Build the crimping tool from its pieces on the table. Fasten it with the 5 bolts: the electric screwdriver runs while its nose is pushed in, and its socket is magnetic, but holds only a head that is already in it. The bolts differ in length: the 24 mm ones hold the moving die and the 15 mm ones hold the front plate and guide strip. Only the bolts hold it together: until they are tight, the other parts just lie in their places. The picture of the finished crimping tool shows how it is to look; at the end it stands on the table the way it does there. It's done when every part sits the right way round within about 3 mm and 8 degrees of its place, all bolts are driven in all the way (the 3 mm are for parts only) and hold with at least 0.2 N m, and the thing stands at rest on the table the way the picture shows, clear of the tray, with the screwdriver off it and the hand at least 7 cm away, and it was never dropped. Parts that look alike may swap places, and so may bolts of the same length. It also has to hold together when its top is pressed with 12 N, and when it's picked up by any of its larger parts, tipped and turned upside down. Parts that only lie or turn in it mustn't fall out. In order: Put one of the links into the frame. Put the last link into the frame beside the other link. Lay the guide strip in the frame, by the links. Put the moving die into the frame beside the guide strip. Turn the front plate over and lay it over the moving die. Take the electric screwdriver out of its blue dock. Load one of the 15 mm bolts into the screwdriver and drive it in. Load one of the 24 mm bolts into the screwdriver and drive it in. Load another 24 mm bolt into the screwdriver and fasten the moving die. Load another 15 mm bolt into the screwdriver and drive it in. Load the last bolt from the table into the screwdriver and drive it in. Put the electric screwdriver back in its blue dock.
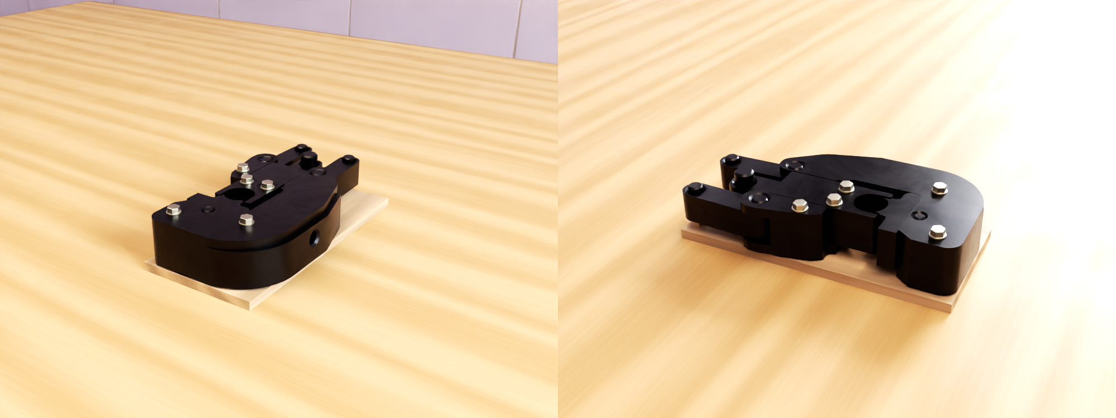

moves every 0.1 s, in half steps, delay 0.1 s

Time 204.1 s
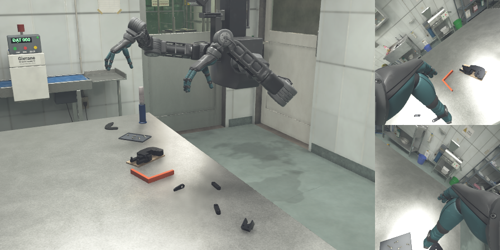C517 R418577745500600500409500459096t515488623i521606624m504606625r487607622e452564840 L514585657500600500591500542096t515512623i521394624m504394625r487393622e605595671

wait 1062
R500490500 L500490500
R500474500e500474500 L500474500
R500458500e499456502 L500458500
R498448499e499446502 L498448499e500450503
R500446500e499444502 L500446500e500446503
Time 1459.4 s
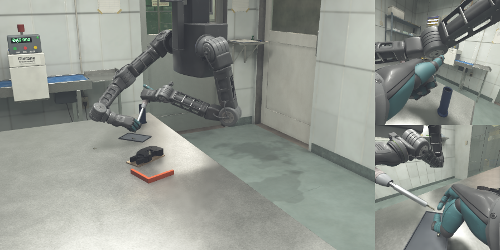C517 R434659744541574553588482457004t518533606i518561608m506543574r490540566e413603807 L448629798491560580593534485000t567406579i521466571m505470561r488471558e554634723

R498500493499502502500 L500422442514502496500
R494498479496506507500 L502420430517504496500
R492496464494512510500 L505420430518504495500
R488496447490516515500 L504422432517504493500
R488496434487520518500 L501424432517504493500
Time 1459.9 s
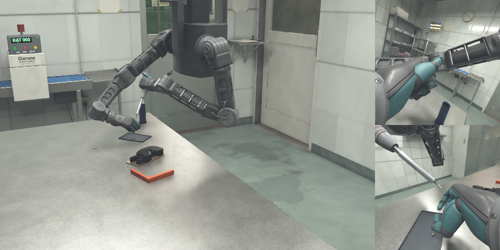C517 R433659738540578548587485452004t518533606i518561608m506543574r490540566e413602805 L449607782496547588594531488000t567406579i521466571m505470561r488471558e550634713

R488494426487522521500e496482478 L499426425518502495500
R486494422487522521500 L499428422521502494500
R486494422486522519500 L499432422521504494500
R485494423484522521500 L502436419521504494500
R482494423486522522500 L506442415522504493500
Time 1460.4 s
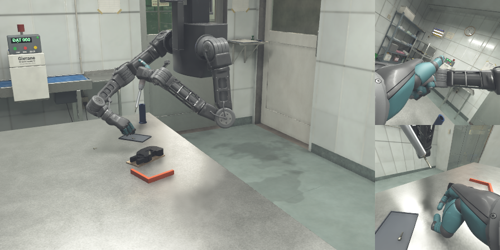C517 R429658719533588533578493438004t518533606i518561608m506543574r490540566e413598799 L449588763500531595596528491000t567406579i521466571m505470561r488471557e545633706

R483494422486524522500 L505450409524504491500
R486496422484524521500 L505460403524504491500e493498486
R488500426486522519500 L505468400525504493500
R488500429487520521500 L505474400526506491500
R490500435489518519500e509482471 L504480398526506491500
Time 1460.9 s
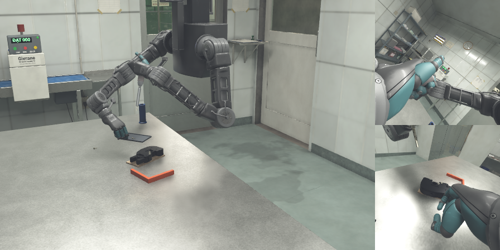C517 R424657697520597515564499423004t518533606i518561608m506543574r490540566e416595792 L450575738505508600597523493000t567406579i521466571m505470561r488471557e543632700

R492500451491514513500e501480480 L507488395528504492500
R494500473493508508500 L507498395529504491500
R498500490 L507508397528504490500
R500500497 L507520400526504491500
L503534402526504491500e483502507
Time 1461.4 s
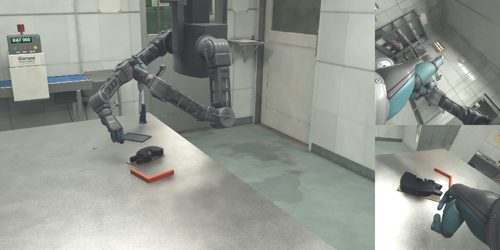C517 R422657686511599507556500417004t518533606i518561608m506543574r490540566e417592786 L453572707508478597599515495000t567406579i521466571m505470560r488471557e542631696

L501544408525506493500
L501554416525506493500
L504562419522504493500
L505568422519502493500
L501570429519504493500
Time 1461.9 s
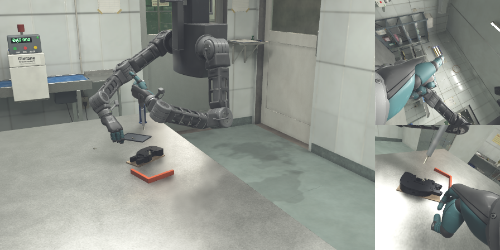C517 R422657686511599507556500417004t518533606i518561608m506543574r490540566e417592786 L454583684510457590599509494000t567406579i521466571m505470560r488471557e539631697

L499568443515504495500r500498496
L499562462511502496500
L499554480
L500538494
L500516500
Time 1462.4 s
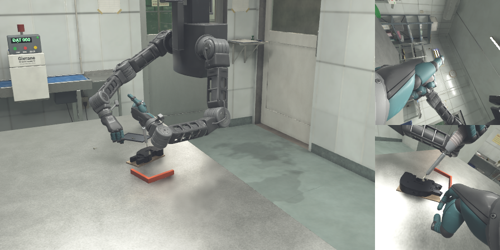C517 R422657686511599507556500417004t518533606i518561608m506543574r490540566e417592787 L454600670509445583600506493000t567406579i521466571m505470560r489471556e536630694

L500504500
Lr500497496
L500498500500500500500
hold
hold
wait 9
